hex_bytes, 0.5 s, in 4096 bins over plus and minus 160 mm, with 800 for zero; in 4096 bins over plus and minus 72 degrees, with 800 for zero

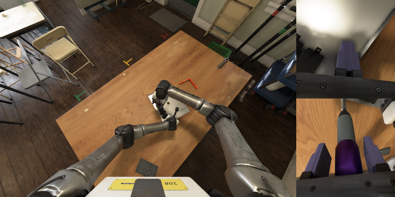R 73 686 225, -9 96 -25, 82 -7 -56, 58. L 212 856 156, 29 86 41, 81 0 -58, 0. Base. Head 0 69. Camera 883, 0 93 36, 100 0 0

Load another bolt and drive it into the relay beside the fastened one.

8018068037FD7F8807D627F37F6809800800800FF1800800800800800
